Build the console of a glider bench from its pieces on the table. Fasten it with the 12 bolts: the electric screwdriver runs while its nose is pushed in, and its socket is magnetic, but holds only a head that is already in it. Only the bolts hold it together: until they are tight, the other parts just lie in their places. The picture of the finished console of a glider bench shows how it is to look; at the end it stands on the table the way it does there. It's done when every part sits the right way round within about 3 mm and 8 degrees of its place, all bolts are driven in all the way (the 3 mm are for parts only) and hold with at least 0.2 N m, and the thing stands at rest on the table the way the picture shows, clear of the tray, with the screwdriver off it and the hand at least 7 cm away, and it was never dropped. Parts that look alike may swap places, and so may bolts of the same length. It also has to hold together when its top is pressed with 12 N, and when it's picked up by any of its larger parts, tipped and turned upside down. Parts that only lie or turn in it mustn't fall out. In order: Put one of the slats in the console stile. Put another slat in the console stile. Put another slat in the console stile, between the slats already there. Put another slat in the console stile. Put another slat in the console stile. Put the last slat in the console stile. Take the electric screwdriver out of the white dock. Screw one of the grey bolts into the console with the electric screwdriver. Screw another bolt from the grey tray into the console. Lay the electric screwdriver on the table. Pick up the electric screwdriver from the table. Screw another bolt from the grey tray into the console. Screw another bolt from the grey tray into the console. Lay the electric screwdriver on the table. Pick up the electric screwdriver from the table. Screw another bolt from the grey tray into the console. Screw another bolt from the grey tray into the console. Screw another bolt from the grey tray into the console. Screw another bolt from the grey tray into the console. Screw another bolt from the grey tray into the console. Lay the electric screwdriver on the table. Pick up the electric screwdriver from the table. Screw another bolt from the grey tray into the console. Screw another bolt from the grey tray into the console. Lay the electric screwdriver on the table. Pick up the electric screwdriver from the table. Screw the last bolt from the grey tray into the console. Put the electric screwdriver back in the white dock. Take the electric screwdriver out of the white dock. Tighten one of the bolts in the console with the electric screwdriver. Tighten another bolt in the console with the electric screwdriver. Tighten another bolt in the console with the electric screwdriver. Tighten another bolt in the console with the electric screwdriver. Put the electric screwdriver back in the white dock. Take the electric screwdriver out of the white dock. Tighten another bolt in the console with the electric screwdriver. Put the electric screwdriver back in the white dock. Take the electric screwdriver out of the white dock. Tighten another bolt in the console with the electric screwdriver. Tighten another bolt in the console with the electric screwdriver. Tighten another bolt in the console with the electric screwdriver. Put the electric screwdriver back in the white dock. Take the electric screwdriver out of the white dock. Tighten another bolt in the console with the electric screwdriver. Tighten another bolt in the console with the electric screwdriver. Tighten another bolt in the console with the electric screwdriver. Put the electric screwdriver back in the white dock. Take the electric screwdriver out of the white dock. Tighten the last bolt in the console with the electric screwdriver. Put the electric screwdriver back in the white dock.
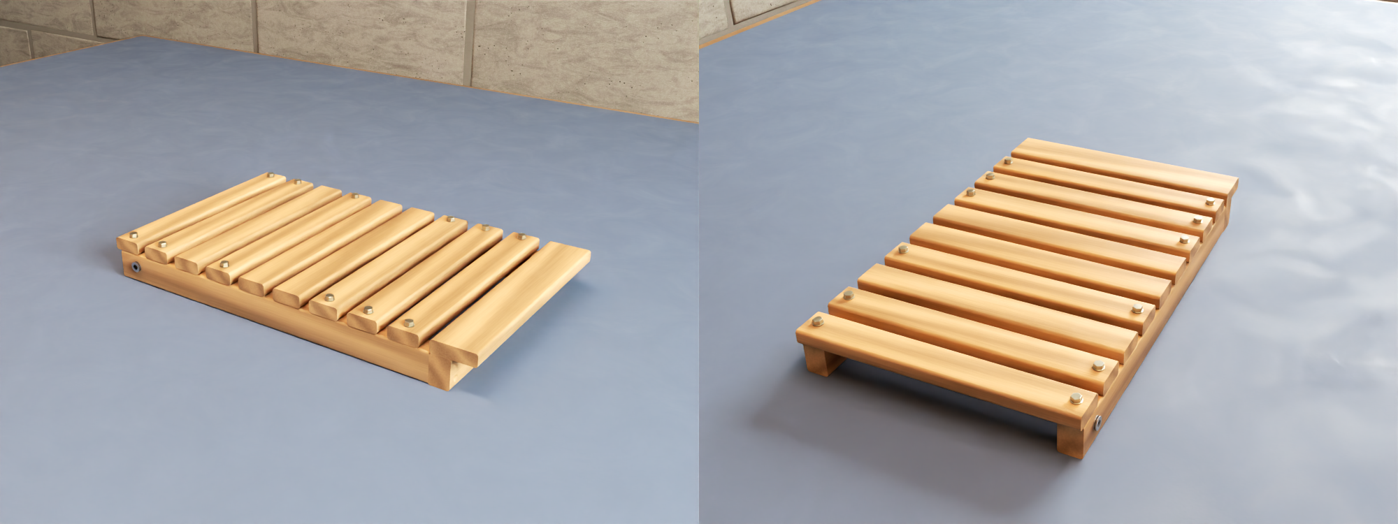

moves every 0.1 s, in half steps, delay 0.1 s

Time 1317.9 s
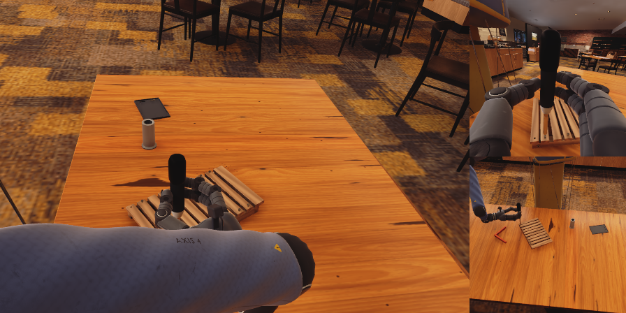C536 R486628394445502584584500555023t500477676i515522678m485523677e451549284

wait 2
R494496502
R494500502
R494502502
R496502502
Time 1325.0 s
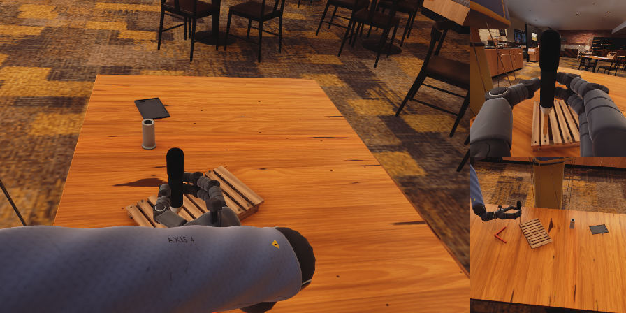C536 R485625394445502584584500555023t500477676i515522678m485523677e448549282

hold
hold
hold
hold
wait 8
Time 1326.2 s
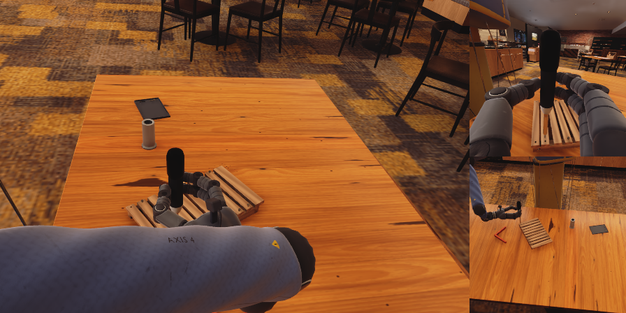C536 R485625394445502584584500555023t500477676i515522678m485523677e448549282

hold
hold
hold
hold
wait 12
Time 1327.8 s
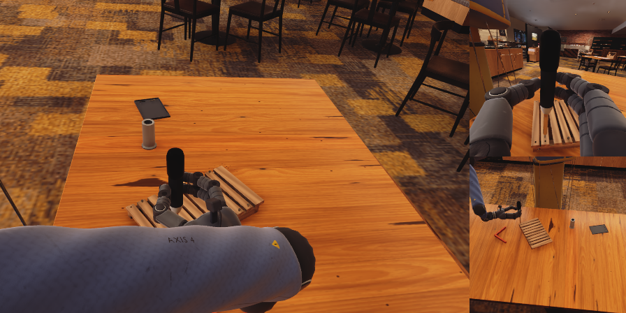C536 R485625394445502584584500555023t500477676i515522678m485523677e448549282

hold
hold
hold
hold
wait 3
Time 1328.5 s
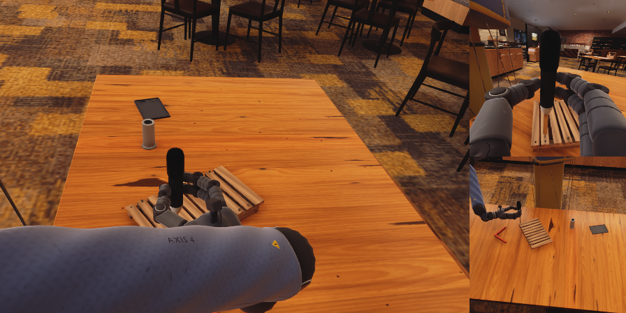C536 R485625394445502584584500555023t500477676i515522678m485523677e448549282

hold
hold
hold
hold
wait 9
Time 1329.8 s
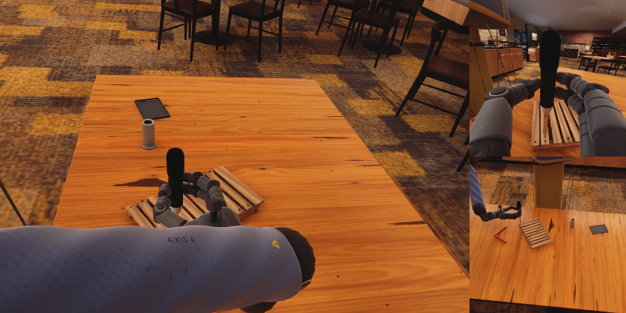C536 R485625394445502584584500555023t500477676i515522678m485523677e448549282

hold
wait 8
Rm500484495
hold
hold
